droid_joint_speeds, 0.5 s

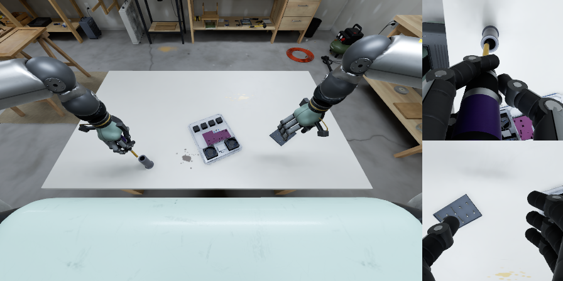R joints 118 64 -122 120 -79 7 44, 439 -342 268, 0 0 -100, -17 99 0, 74, tips 0 -47 145, 23 45 147, 0 45 147, -23 45 146. L joints 113 70 -118 127 -80 2 -35, 400 346 245, 0 -1 -100, 100 0 0, 25, tips 0 12 144, 23 -3 145, 0 -31 147, -23 5 141. Torso joints 805. Base. Head 0 60. Camera 121 0 754, 50 0 -87, 0 -100 0

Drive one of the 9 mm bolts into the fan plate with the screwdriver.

[0.00, 0.00, 0.00, 0.00, 0.00, 0.00, 0.00, 0.41, 0.000, 0.000, 0.000, 0.000, 0.000, 0.000, 0.000, 0.000, 0.000, 0.000, 0.000, 0.000, 0.00, 0.00, 0.00, 0.00, -0.01, 0.00, 0.00, 0.92, 0.000, 0.000, 0.002, 0.000, -0.005, 0.002, 0.000, 0.003, -0.002, 0.000, 0.000, 0.000, 0.000, 0.000, 0.000, 0.000, 0.00, 0.00]
